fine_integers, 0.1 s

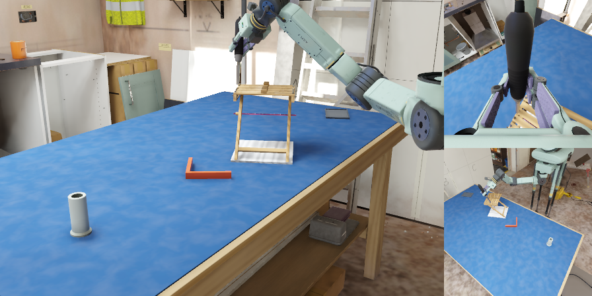R 936 -272 333, 73 -32 -60, -52 -84 -18, 28. Base. Camera 27 1085 529, 56 -77 -32, -81 -58 -1
93627,-27217,33338,25989,-8597,13591,2810,0,0,0

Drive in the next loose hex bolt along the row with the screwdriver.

92609,-25253,34336,24821,-7632,14496,66,-3,-10,-1
